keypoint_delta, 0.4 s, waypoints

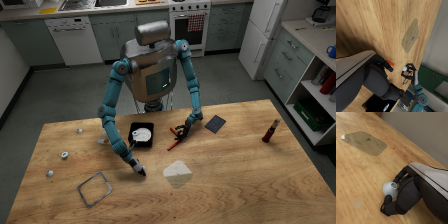R -190 1146 542, 23 96 15, 53 0 -85, 22, tips 17 21 106, 17 72 107, 7 45 63. L 30 1057 751, -79 -34 -50, 7 -87 49, 38, tips 15 -10 125, 15 -83 126, 6 -44 75. Base. Camera 1902, -2 75 67, 100 3 0

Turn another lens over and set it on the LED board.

R500473504520496495504496520t500509498i501492498m500500500 L500500499500505499500497503t500500500i500500500m500500500 B500500500
